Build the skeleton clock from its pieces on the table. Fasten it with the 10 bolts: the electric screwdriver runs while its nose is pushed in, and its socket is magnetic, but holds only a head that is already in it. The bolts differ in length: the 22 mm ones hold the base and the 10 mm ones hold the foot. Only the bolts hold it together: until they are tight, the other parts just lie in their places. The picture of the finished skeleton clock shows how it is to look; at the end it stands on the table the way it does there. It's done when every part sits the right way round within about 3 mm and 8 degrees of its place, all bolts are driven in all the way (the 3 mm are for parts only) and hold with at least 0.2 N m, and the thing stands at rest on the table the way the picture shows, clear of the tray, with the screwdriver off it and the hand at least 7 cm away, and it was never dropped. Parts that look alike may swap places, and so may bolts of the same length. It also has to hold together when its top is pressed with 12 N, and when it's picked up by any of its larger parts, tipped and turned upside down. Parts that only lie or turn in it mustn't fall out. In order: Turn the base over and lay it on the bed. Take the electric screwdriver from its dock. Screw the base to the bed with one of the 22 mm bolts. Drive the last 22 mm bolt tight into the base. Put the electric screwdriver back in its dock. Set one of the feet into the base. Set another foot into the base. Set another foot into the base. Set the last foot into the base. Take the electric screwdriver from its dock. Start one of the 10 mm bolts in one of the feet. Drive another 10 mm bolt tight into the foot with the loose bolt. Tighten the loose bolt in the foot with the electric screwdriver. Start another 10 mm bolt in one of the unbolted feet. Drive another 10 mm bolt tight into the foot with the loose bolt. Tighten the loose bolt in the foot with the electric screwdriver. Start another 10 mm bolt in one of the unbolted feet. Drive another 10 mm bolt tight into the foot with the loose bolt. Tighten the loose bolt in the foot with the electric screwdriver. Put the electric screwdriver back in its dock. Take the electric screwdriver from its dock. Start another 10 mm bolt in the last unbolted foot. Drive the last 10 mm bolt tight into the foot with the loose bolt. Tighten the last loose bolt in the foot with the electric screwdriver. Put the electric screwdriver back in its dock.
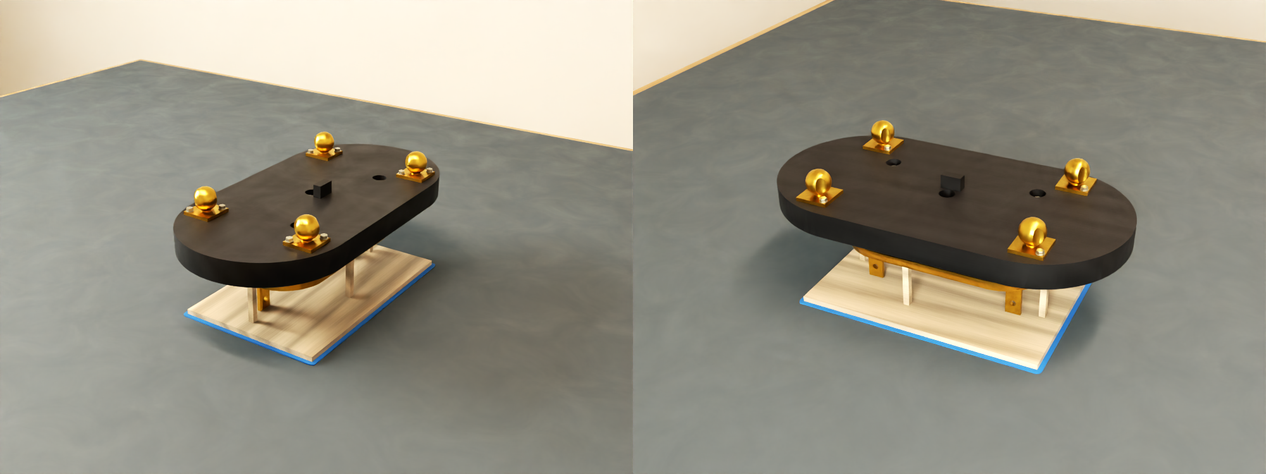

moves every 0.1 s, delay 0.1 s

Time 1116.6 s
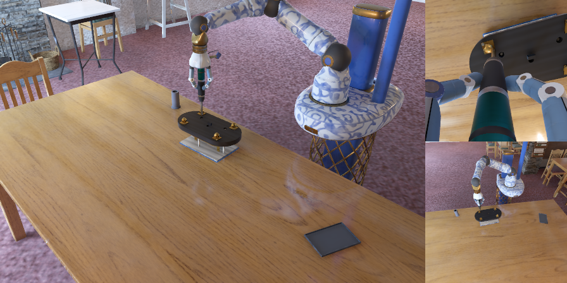C533 R493674620502600500505500400020t500475645i515510645m493508645e566600658

hold
hold
hold
hold
hold
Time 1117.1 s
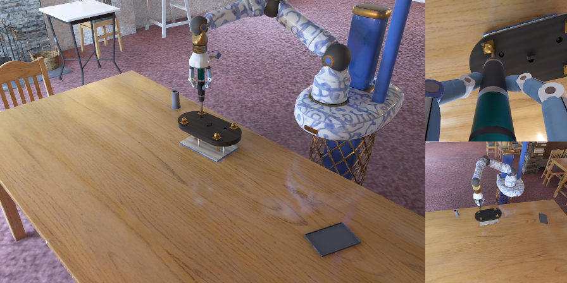C533 R493674620502600500505500400020t500475645i515510645m493508645e566600658

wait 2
R500509501e498507503
R500506500
R500501500
R500496500
R501493501
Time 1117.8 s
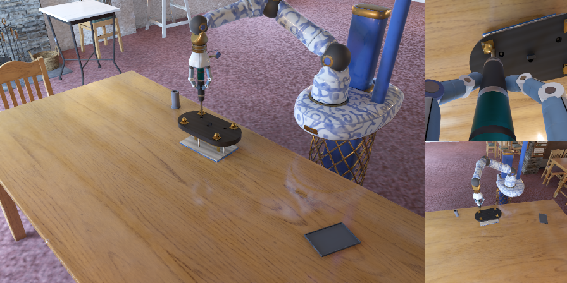C533 R493673620503600500505500400020t500475645i515510645m493508645e566600659

R500492501
R500486500
R501484499
R501486500
R501489500
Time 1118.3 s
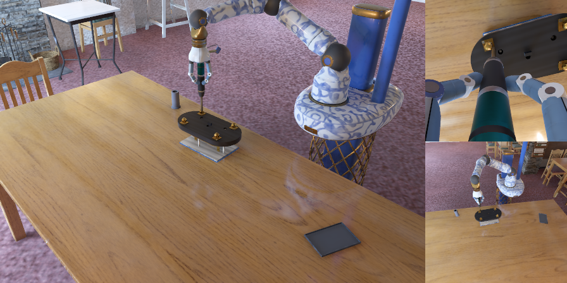C533 R493668620503600499505499400020t500475645i515510645m493508645e567597658

R500493500
hold
R500499500i466478471
hold
hold
hold
hold
Rm531479469
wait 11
